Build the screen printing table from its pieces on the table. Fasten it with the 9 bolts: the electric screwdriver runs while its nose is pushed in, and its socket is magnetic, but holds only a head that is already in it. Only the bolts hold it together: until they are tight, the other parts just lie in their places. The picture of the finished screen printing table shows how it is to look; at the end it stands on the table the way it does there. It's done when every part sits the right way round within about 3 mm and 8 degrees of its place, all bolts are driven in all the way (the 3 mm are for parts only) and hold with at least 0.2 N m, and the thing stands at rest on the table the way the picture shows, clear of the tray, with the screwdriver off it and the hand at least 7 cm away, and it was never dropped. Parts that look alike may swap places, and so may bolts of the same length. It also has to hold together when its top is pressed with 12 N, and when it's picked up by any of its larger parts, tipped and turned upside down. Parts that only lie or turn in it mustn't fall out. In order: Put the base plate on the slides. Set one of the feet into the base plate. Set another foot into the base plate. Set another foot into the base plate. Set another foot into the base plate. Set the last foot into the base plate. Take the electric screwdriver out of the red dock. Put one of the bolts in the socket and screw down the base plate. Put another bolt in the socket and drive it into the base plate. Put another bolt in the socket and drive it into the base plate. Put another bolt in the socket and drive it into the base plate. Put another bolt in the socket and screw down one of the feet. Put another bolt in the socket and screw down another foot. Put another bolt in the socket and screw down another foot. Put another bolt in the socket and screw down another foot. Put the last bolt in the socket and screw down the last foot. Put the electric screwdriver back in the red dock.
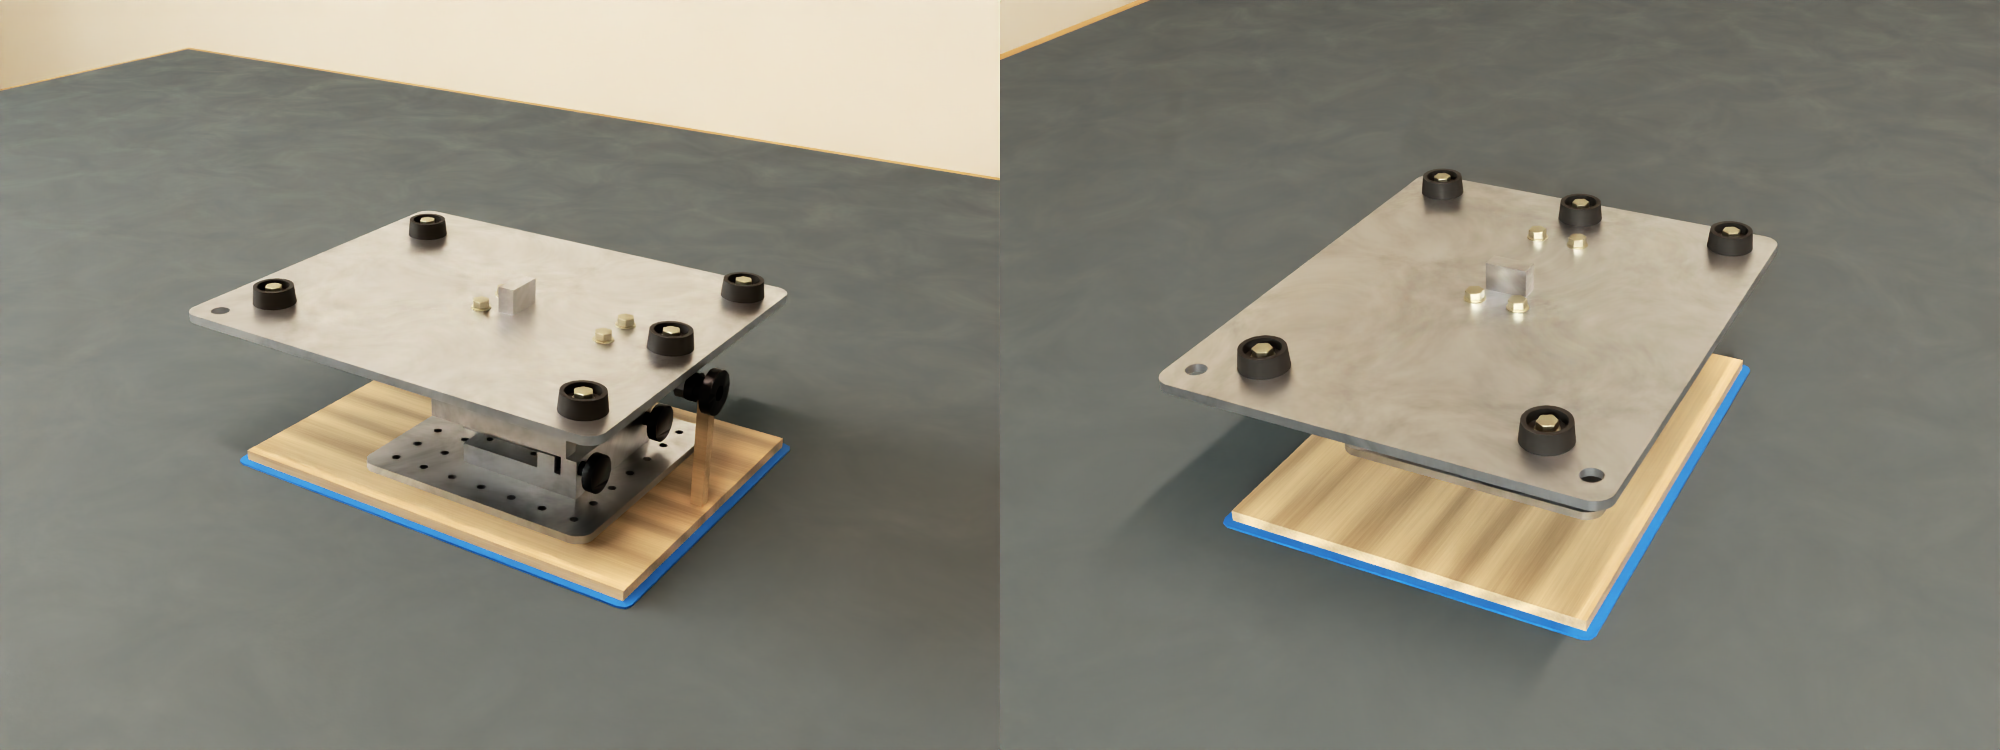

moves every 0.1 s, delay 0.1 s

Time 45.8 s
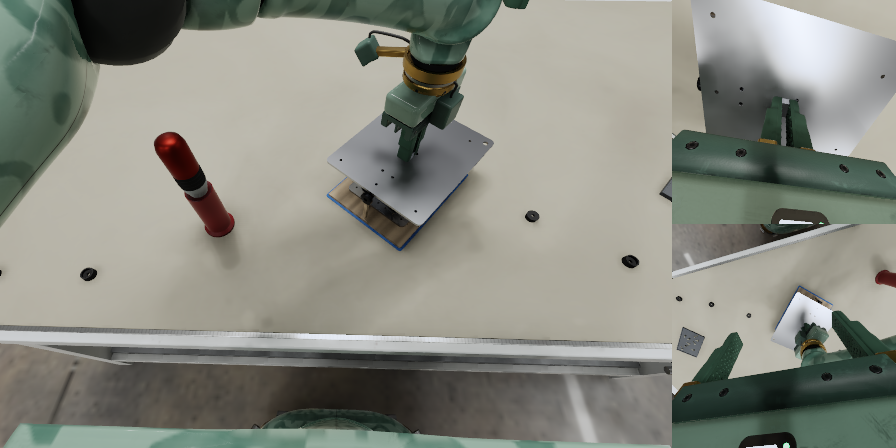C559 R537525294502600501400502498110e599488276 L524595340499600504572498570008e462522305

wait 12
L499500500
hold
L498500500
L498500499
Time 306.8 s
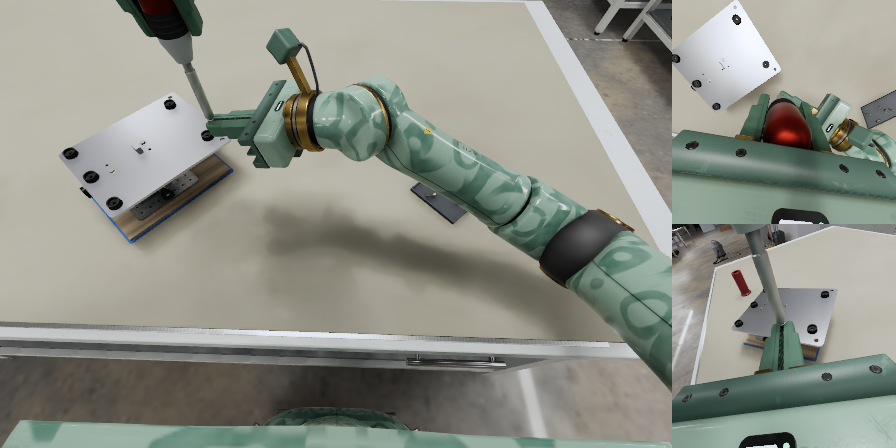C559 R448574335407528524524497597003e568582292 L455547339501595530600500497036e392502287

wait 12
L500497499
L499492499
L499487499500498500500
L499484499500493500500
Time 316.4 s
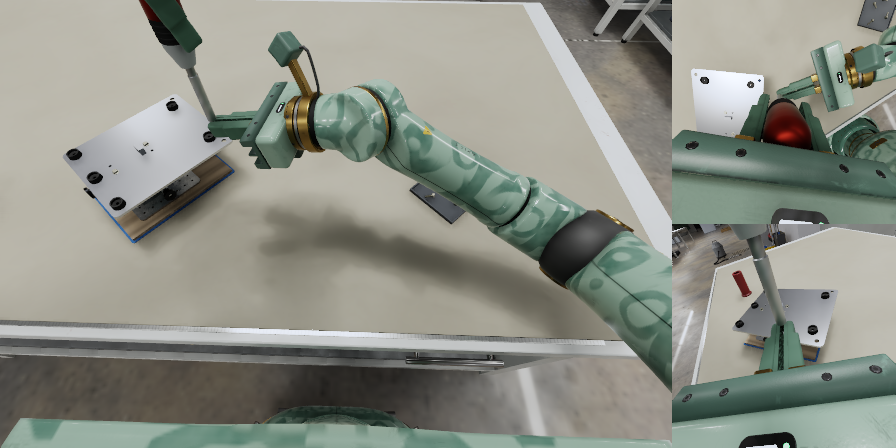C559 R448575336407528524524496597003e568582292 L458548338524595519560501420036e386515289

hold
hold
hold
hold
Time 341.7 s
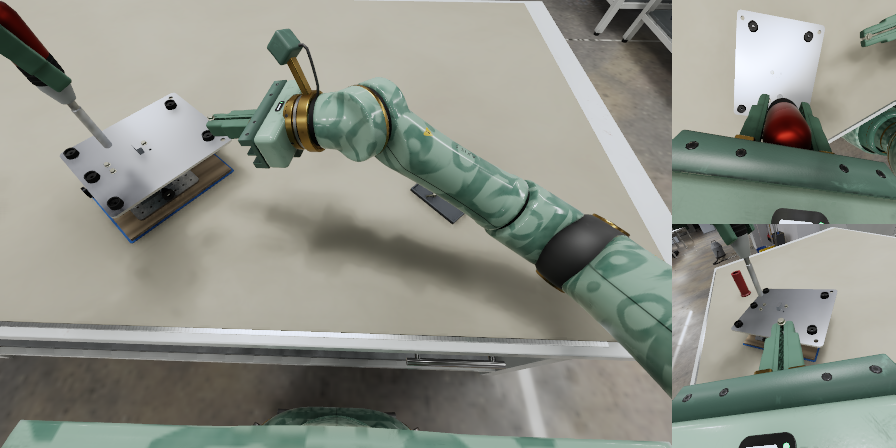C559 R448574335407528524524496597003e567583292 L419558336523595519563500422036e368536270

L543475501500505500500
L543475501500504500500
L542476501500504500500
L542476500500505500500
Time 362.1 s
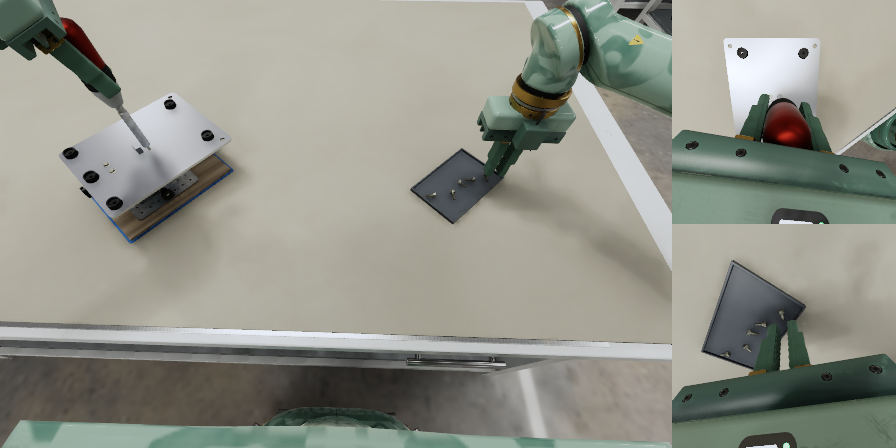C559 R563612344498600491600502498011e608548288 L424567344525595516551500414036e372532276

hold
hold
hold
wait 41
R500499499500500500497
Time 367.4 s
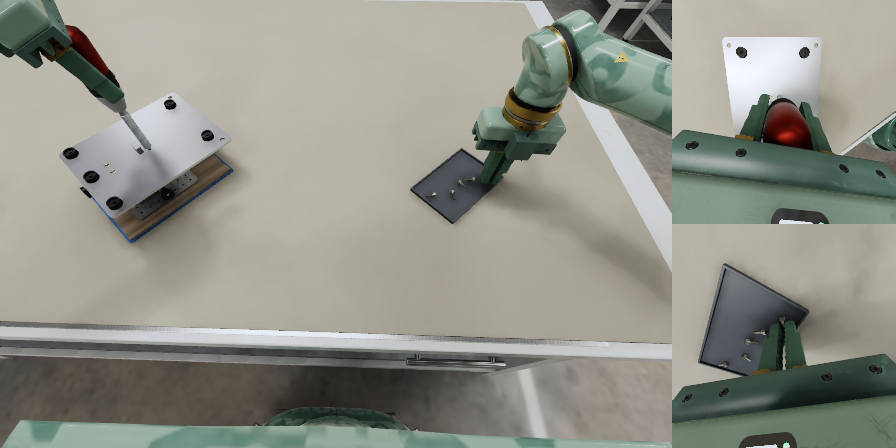C559 R563617344497600492600502494005e608551288 L423569344525595516551501414036e372533276

R500499503 L500504499
R500499505
R500500505
R500501503 L500505500
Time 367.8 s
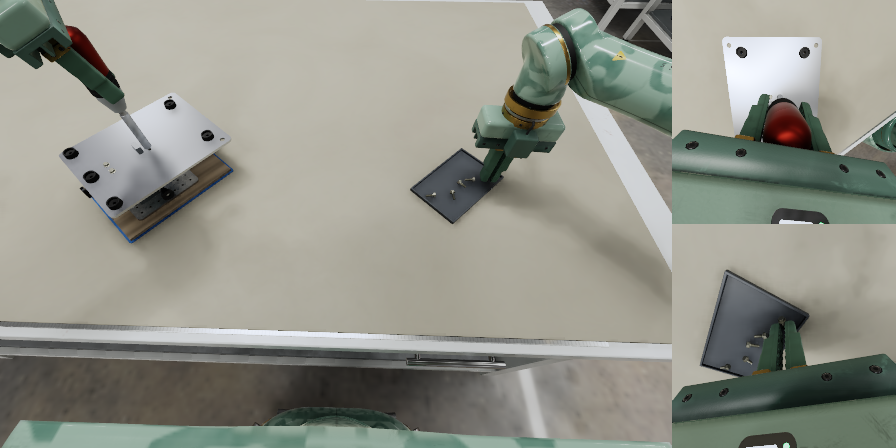C559 R563617346497600492600502494005e607551289 L423569344525595516551501414036e372533276

R500502502
R500502501
hold
R500500500500500500495
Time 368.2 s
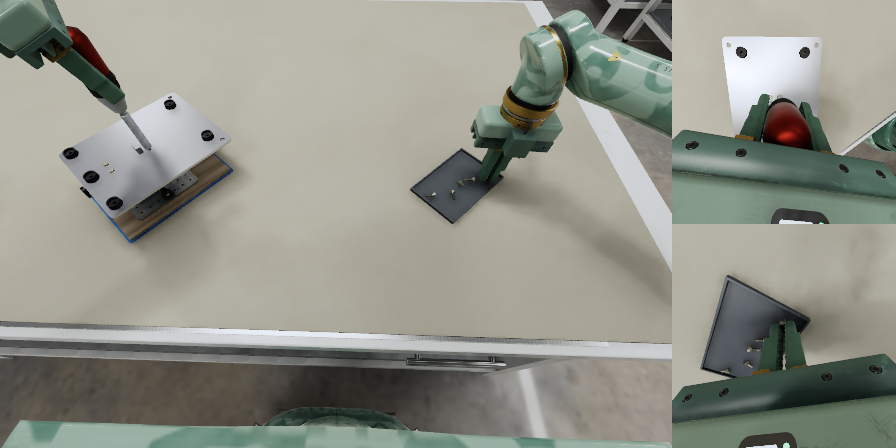C559 R563618347497600492600502494005e606551289 L423569344526595516551501414036e372533276

L500504499
hold
hold
L500505499
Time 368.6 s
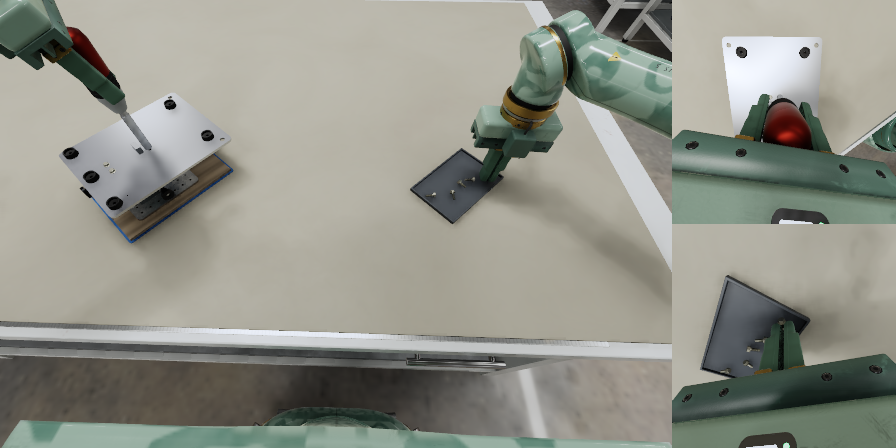C559 R563618347497600492600502494003e606551289 L423570344526595516551501414036e372533276

hold
hold
hold
hold
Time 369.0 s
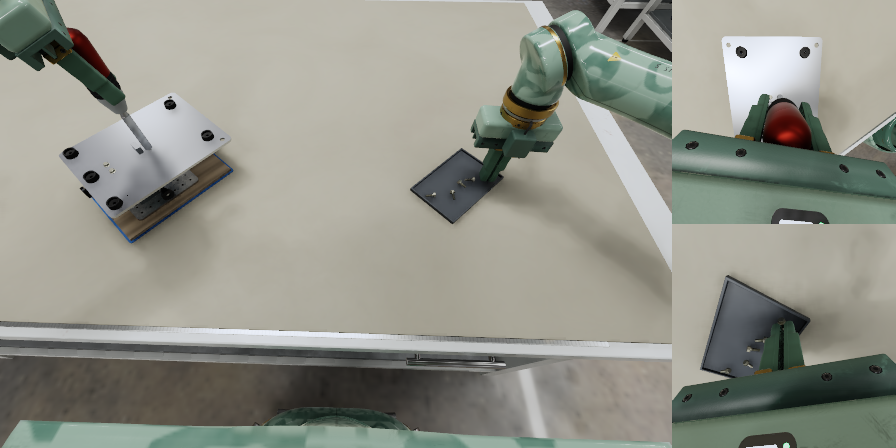C559 R563618347497600492600502494003e606551289 L423570344526595516551501414036e372533276

hold
hold
L500505499
hold
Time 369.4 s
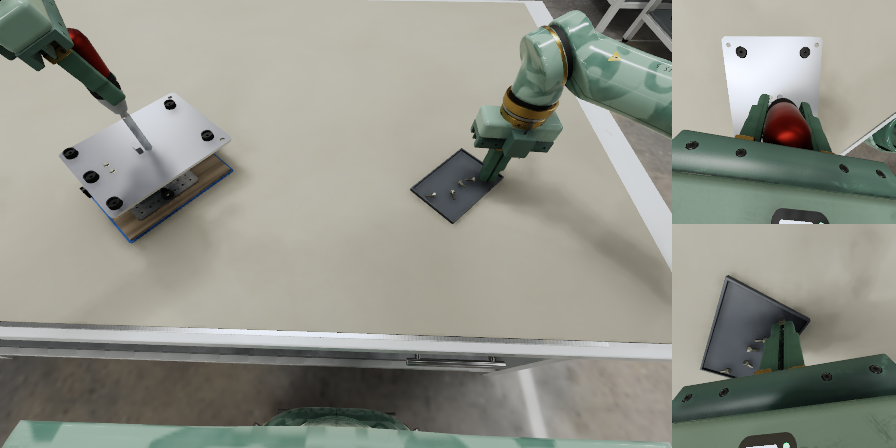C559 R563618347497600492600502494003e606551289 L423570344526595516551501414036e372533276

hold
hold
hold
hold
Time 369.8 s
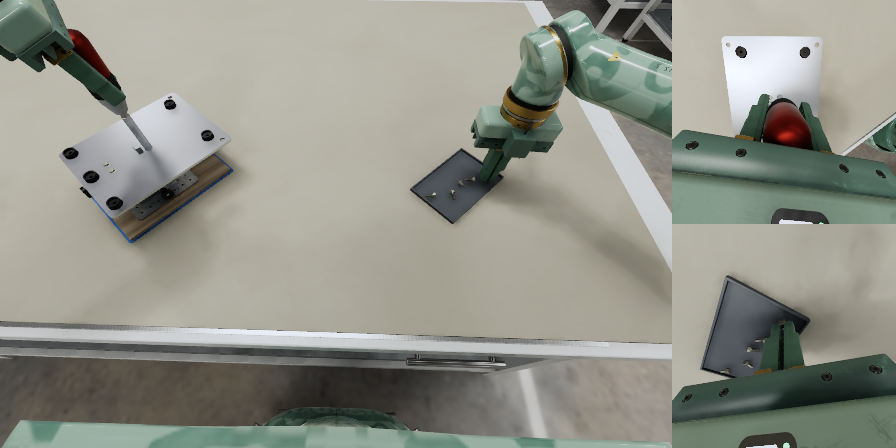C559 R563618347497600492600502494003e606551289 L423570344526595516551501414036e371534276

hold
hold
hold
hold
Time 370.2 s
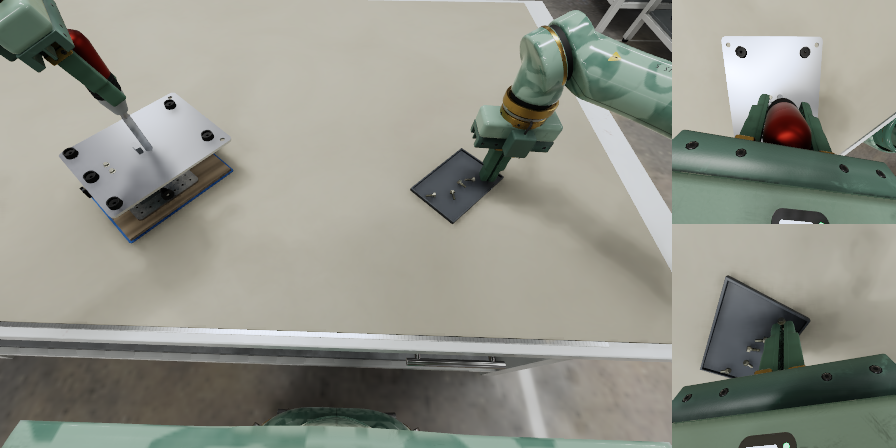C559 R563618347497600492600502494003e606551289 L423570344526595516551501414036e371534276

hold
hold
hold
L500504499
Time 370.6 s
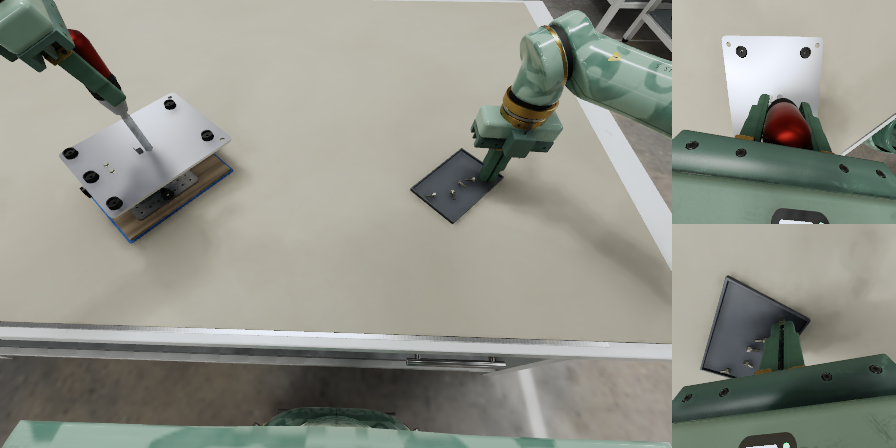C559 R563618347497600492600502494003e606551289 L423570344526595516552501414036e371534276

L500503499
L500501499
L500499499
L500496499
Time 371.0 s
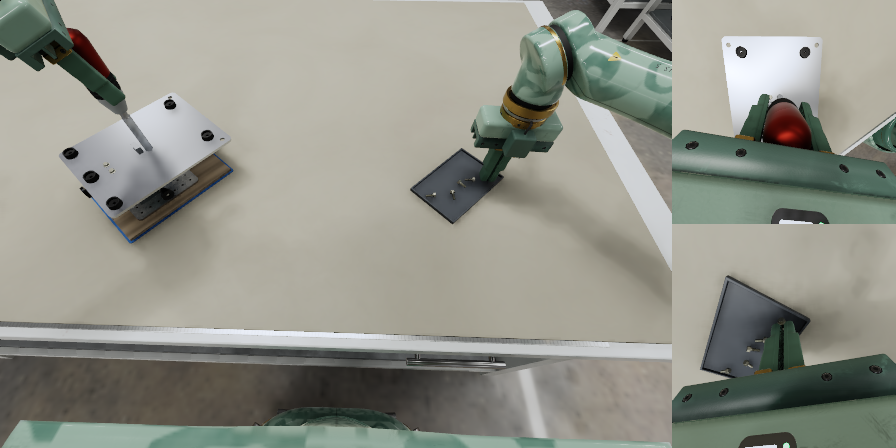C559 R563618347497600492600502494003e606551289 L423570344526595516551501414036e372533276

L500496499
hold
hold
hold
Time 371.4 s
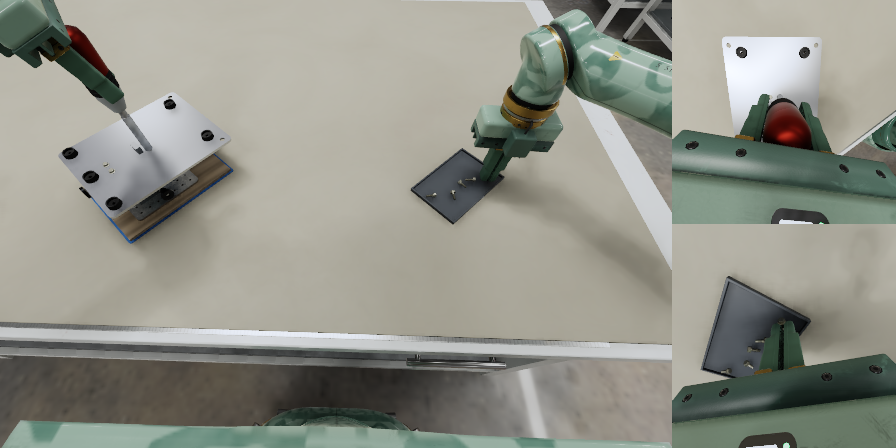C559 R563618346497600492600502494003e606551289 L424569344526595516551500414036e372533276

hold
Re500484503 Le504517505
hold
hold
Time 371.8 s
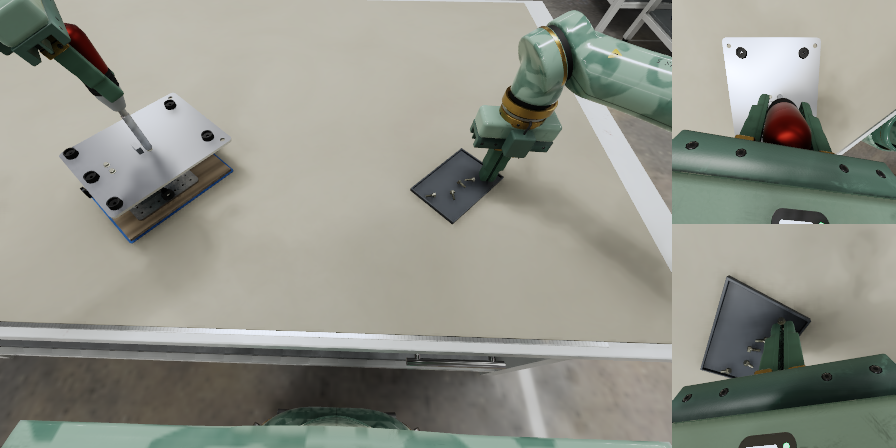C559 R563618347498600492600502494003e606549290 L424569344526595516551500414036e372536277

hold
hold
hold
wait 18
R500495500
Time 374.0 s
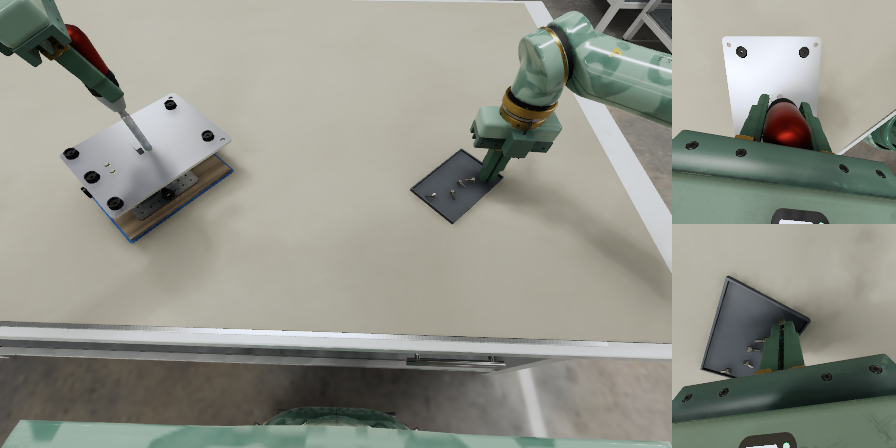C559 R563618347497600492600502494003e606548290 L423569344525595516551500414036e373538277

R500489501
R492484501501497503500
R481482501502493507500
R466483499504489511500
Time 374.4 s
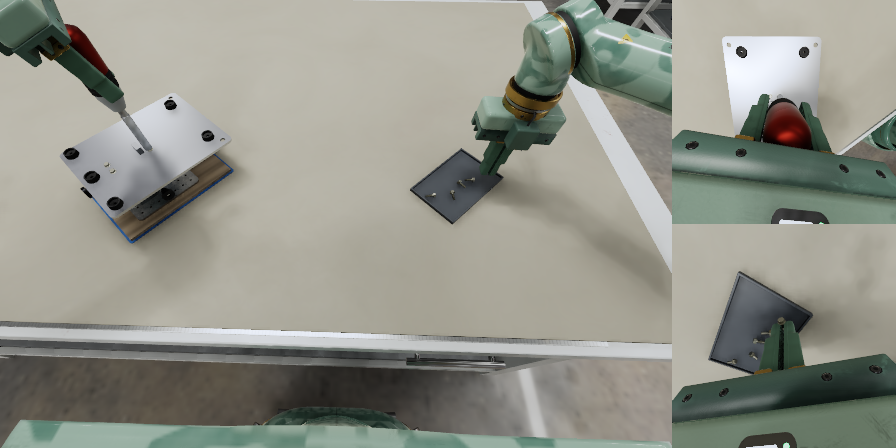C559 R560613347494600493600505497003e607546290 L423569344525595516551500414036e373538277

R454486497507485515500
R448487497509483517500
R448487498510483517500
R447486497511483517500
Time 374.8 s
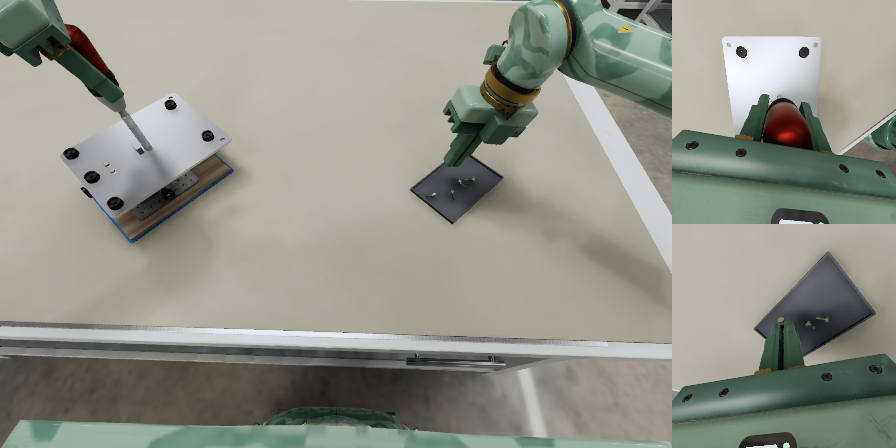C559 R539606346474597500594525521003e606548291 L423569344525595516551501414036e373538277

R446484496512483517500
R446483495514484516500
R446483494515484516500
R447484495516484516500
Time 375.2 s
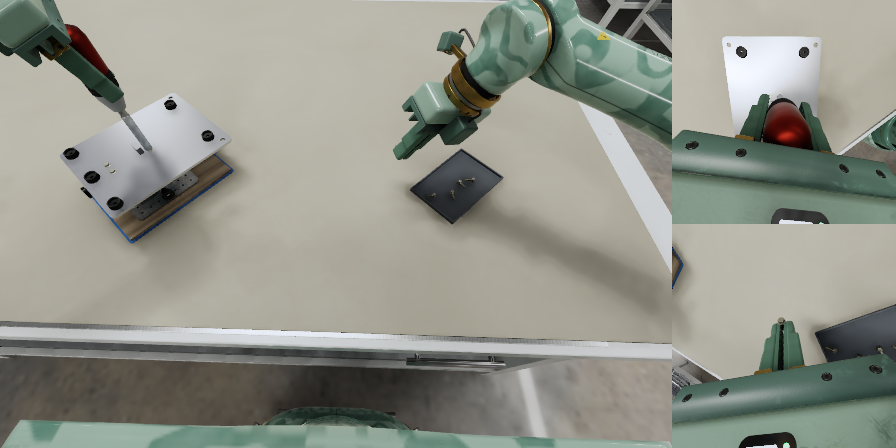C559 R514598344452587507578539549003e602553292 L423569344525595516551500414036e373538277

R448486496517485516500
R449486496518487515500
R449486496518487514500
R449485495519488514500
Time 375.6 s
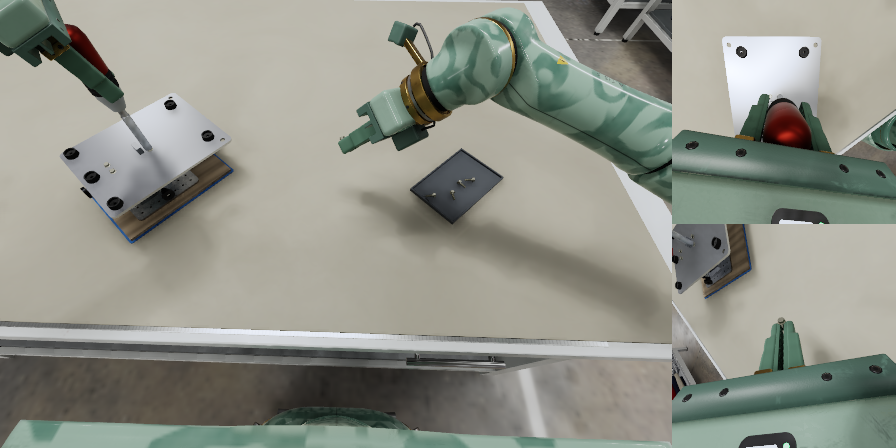C559 R491590341431571514555538574003e596560293 L423569344525595516551500414036e373538277

R450486495520489514500
R450486496521490514500
R449486496522491513500
R450486497522492513500
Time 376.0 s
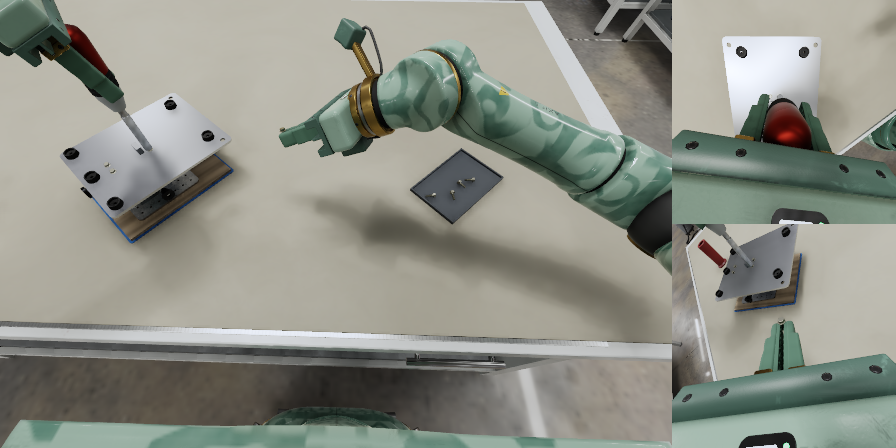C559 R469582338416551520535522591003e586569295 L423569344525595516551500414036e373538277

R452486497521494512500
R463488497517496510500
R475490497513497507500
R486494499508498504500
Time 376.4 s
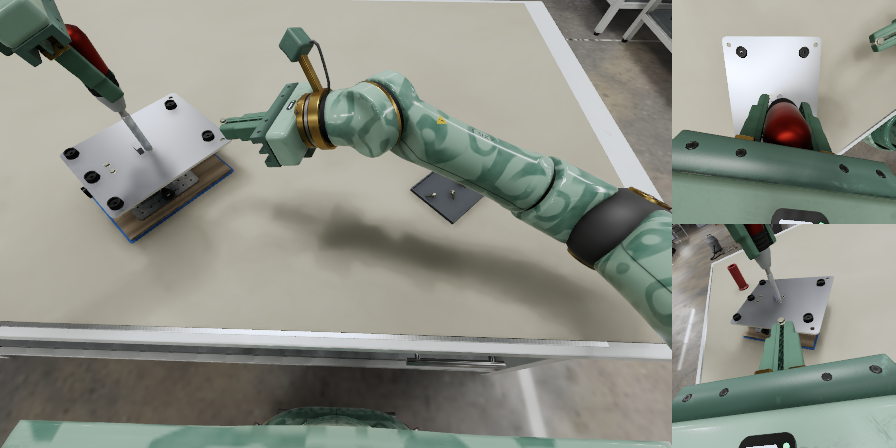C559 R451576336408531523525501597003e574576295 L424569344526595516551500414036e373538277

R495497499
hold
hold
hold
hold
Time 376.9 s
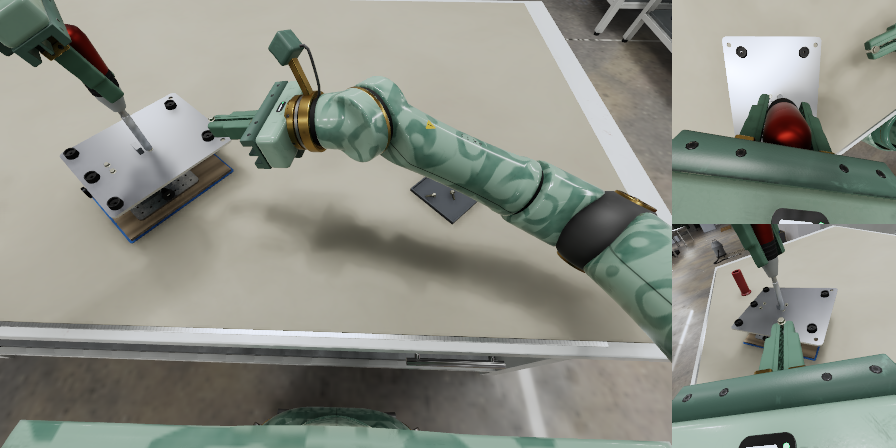C559 R449575335407528523523497597003e571577295 L423569344526595516551500414036e373538277

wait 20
L500499500
L500495500
L502489499
L505480498
L512474496
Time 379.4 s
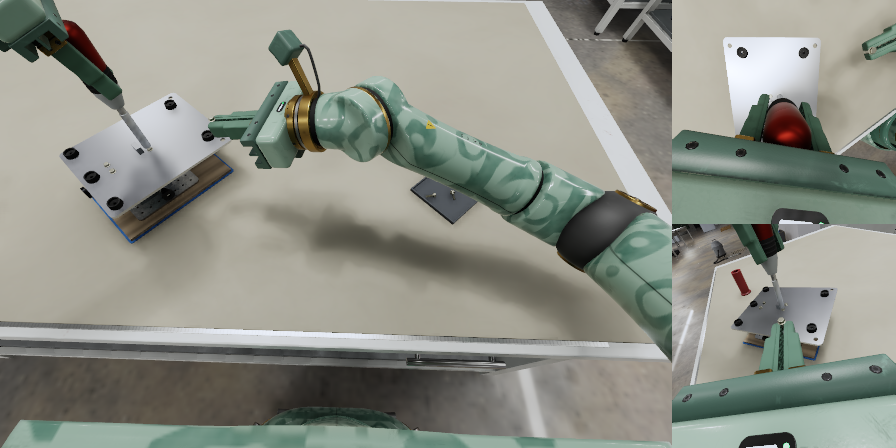C559 R449575335407528523523497597003e571577295 L424567344526595515551500414036e373537278

L525471494
L535471491
L537470491
L537471491
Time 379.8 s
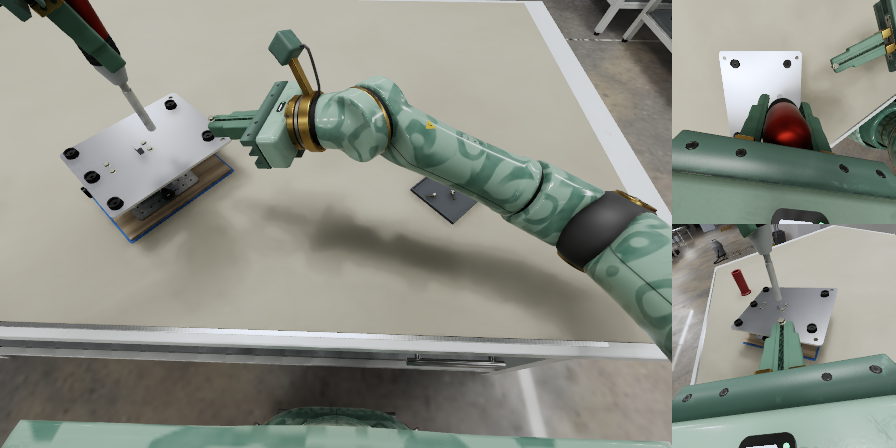C559 R449575335407528523523497597003e571577295 L434556342525595516551500414036e377531282

L537472492
L536473492
L534475493
L528481494
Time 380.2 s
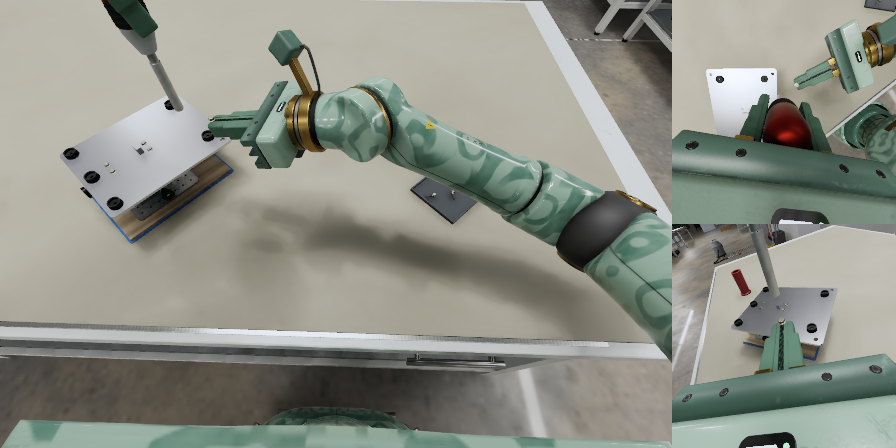C559 R449575335407528523523497597003e571577295 L449544339525595515551500414036e385521289

L518492496
L508500498
hold
hold
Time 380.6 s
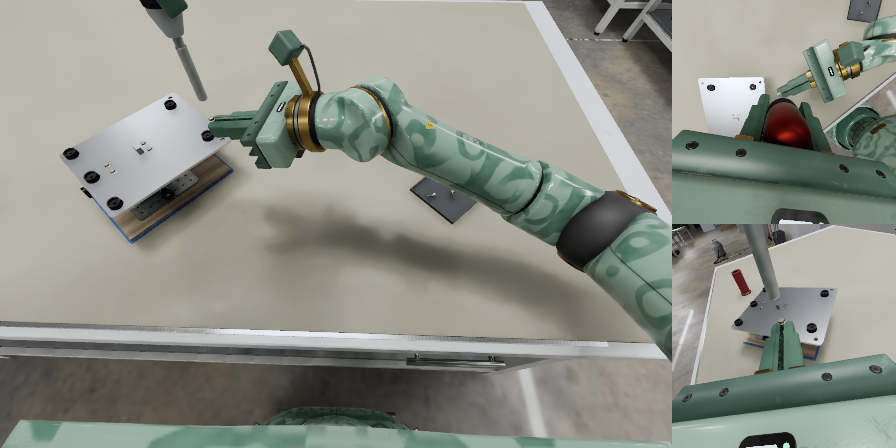C559 R449575335407528523523497597003e571577295 L458540337526595515551500414036e390518292

hold
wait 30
L501499499
L500506498
L499514498
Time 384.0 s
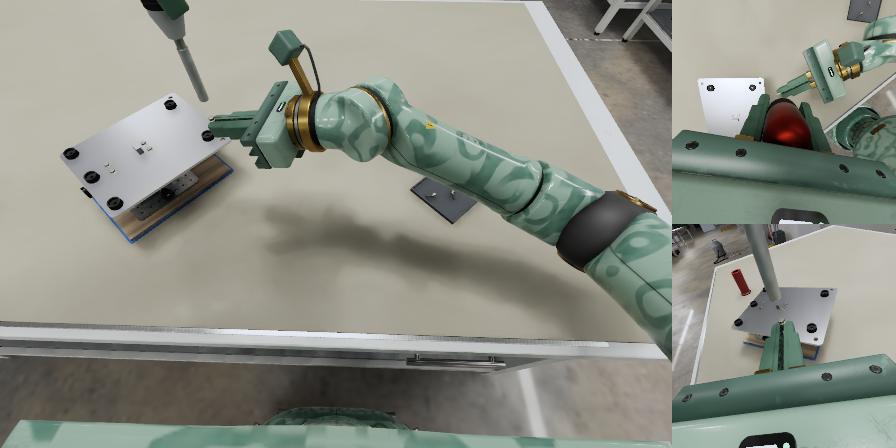C559 R449575335407528523523497597003e571577295 L458540337526595516551500414036e390518292

L499513498
L500508499
R500498499 L500504499
L499502499
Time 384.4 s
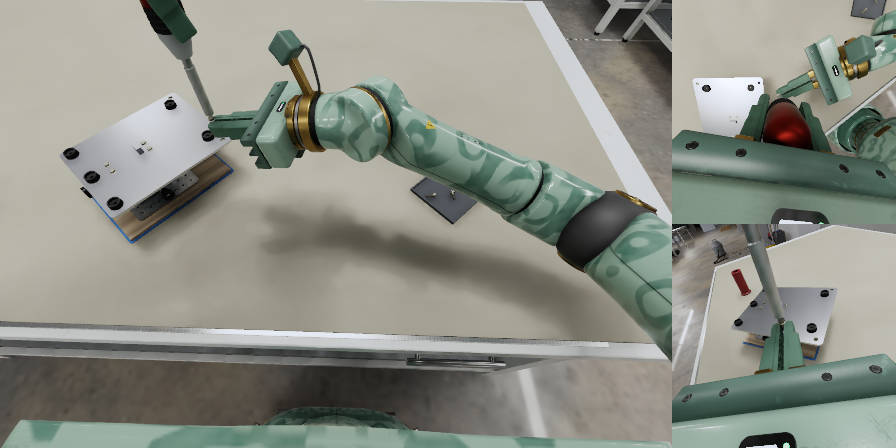C559 R449575335407528523523497597003e571577295 L458546337526595516551500414036e388521292

L499501498
L501500498
L502499499
L502499500
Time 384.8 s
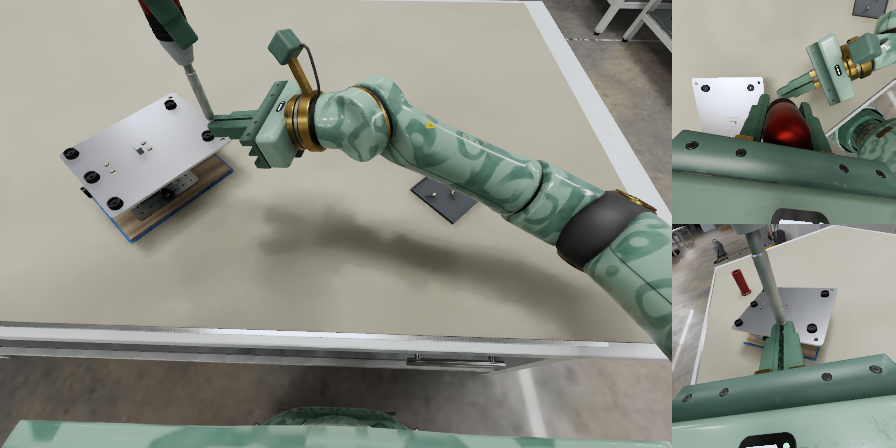C559 R449575335407528523523497597003e571577295 L458547337526595516551501414036e388522292

hold
L500500499500499499500
L499500499500493499500
L499499499500486500500
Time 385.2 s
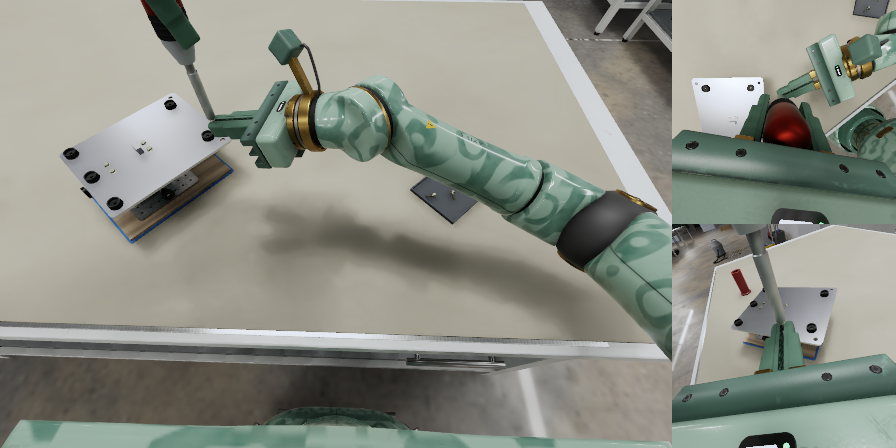C559 R449575335407528523523497597003e571577295 L458547337525596516551501414036e388522292

L499498500500482500500
L500498500500481500500
L499498500500481500500
L499498499500482500500
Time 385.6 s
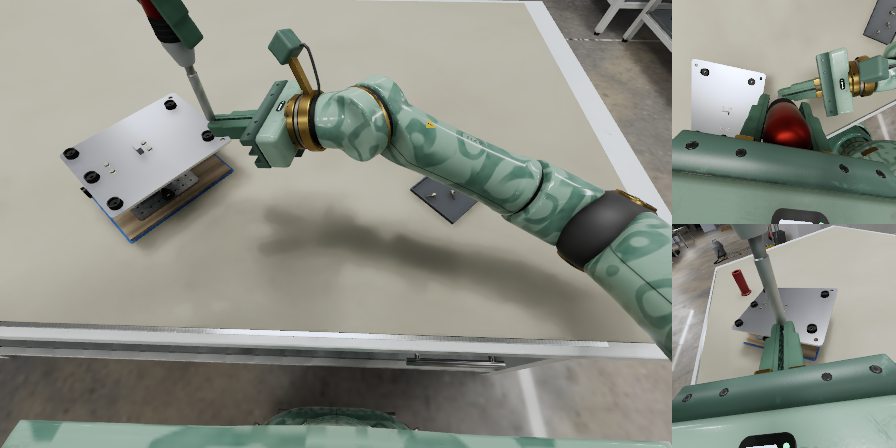C559 R449575335407528523523497597003e571577295 L458548338521596521571501429036e388519291

L499498499500482499500
L499498499500481500500
L499498499500481500500
L500498499501482500500
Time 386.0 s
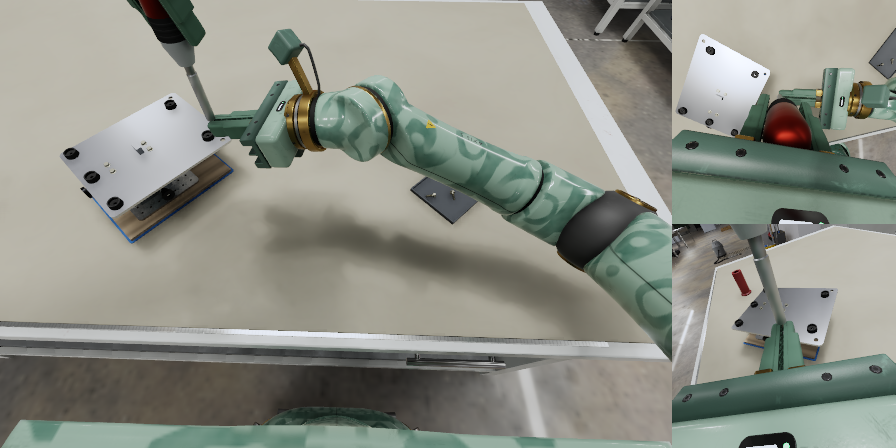C559 R449575335407528523523497597000e571577295 L457548338514596526588501452036e389515290

L499498499500482500500
L499498500500482499500
L499498499500482499500
L499498499500481500500
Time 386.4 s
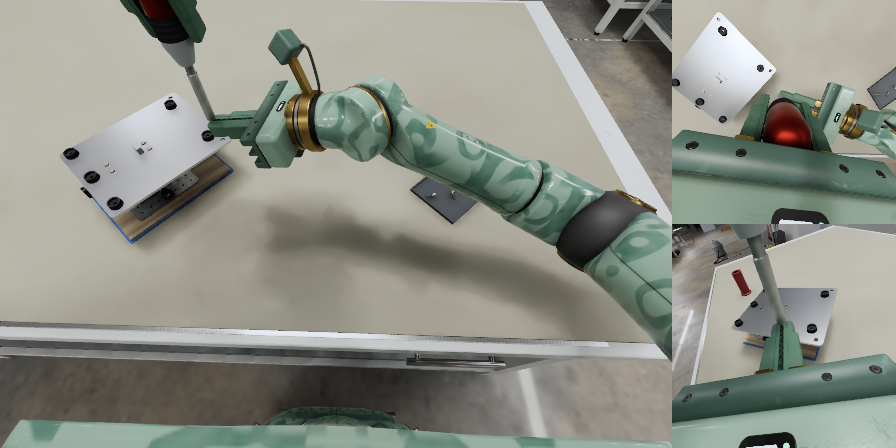C559 R449575335407528523523497597002e571577295 L456548339506595530598500478036e390511290

L499498499500481500500
L499498499500483500500
L500499499500492500500
L500499499500502500500
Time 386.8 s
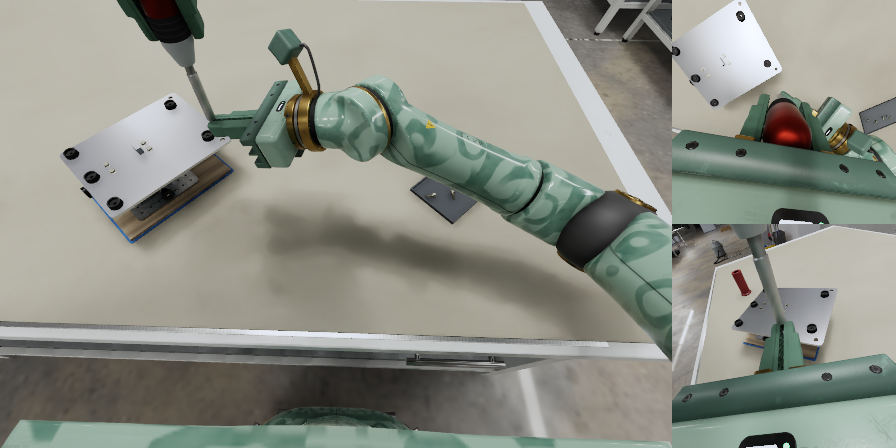C559 R449575335407528523523497597003e571577295 L455548339498595530600500506036e393506290

L500499499500507500500
L500499499500508500500
L501499499500505500500
L501498499
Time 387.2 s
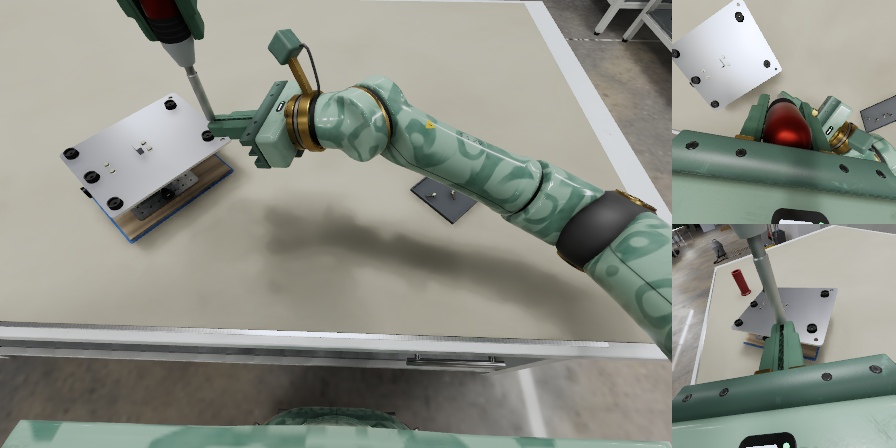C559 R449575335407528523523497597003e571577295 L455548339500595530600500499036e392507290

hold
hold
hold
hold
Le500482490
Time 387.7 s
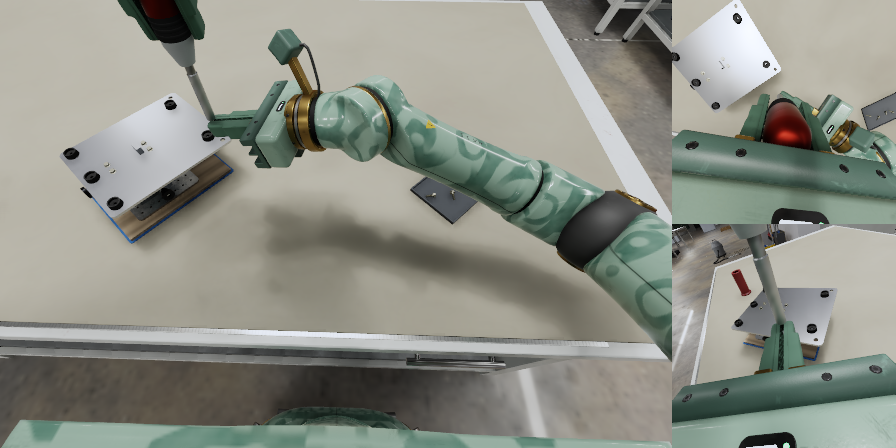C559 R449575335407528523523497597003e571577295 L456548339500595530600501498036e392507290

hold
hold
hold
hold
hold
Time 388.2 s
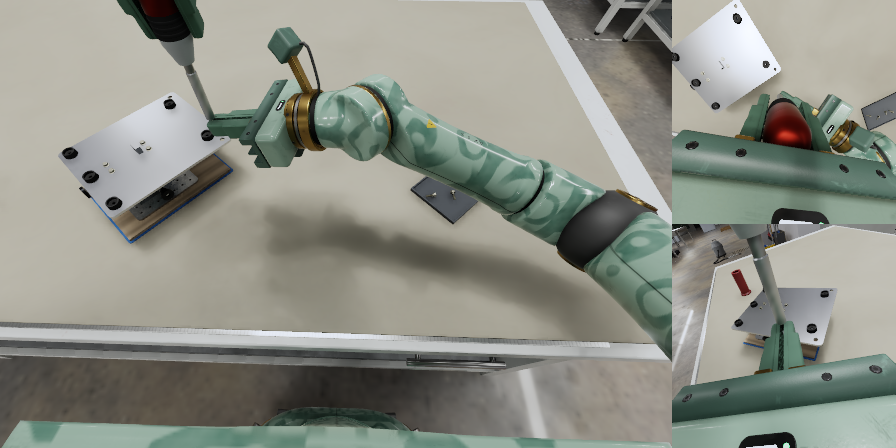C559 R449574335407528523523497597003e571576295 L456547339500595530600500498036e392502287

hold
hold
hold
hold
hold
hold
L500498499
hold
L500497499
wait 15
R500501499501500500515
R500501499501500500513
R500500500500500500500
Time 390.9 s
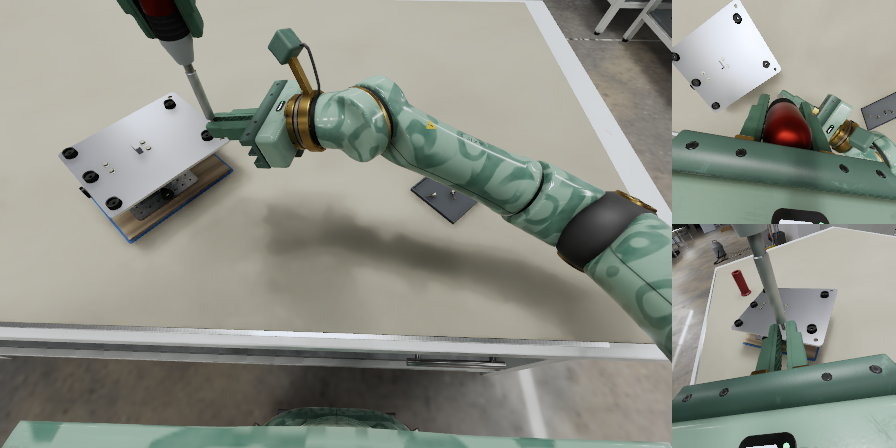C559 R449575335407528524523496597018e571577295 L456547339500595530600500498036e392502287

hold
hold
R501499499
R505497498 L500495499500501500500
R514494495 L498488499
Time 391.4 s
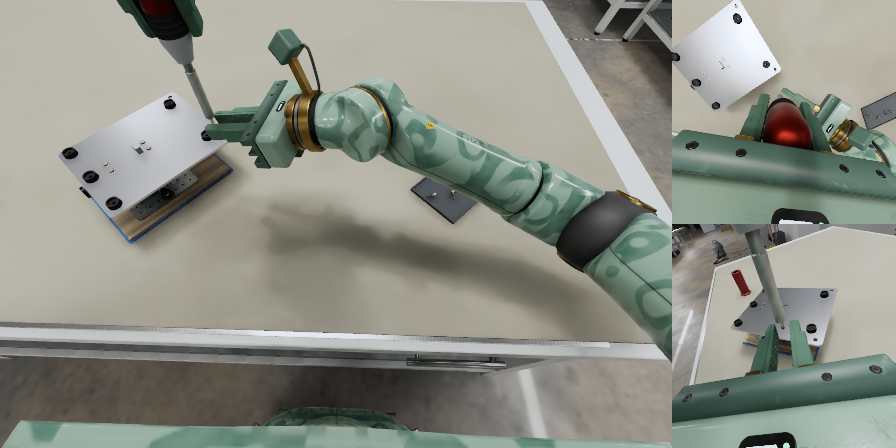C559 R449575335407528524523496597016e571577295 L456547339500595530600500498036e392502287

R526495493496501498495 L490487499500503500500
R539502493488503493500 L474496500500508500500
R546510494481505488500 L459506502500512500500
R550517496476508484500 L452509502499513500500
